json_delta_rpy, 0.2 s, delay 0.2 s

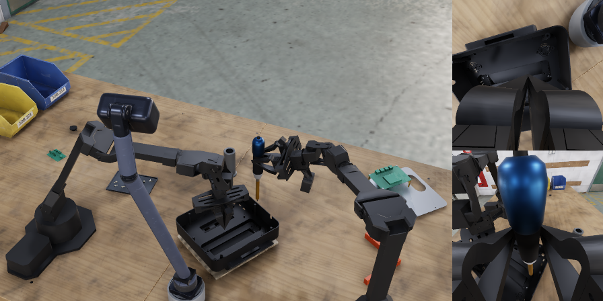R 305 -75 282, -8 94 -34, 100 9 0, 29. L 174 -30 130, -5 -8 -100, -69 73 -2, 0. Camera -810 -521 1282, 70 34 -63, 42 -91 -2

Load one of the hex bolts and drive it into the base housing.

{"right": {"position": {"x": -5.7, "y": -2.9, "z": -24.8}, "rotation": {"roll": 0.6, "pitch": -1.1, "yaw": 0.3}, "grip": 0.38}, "left": {"position": {"x": -10.3, "y": -18.6, "z": -8.3}, "rotation": {"roll": 1.3, "pitch": -5.4, "yaw": 1.0}}}
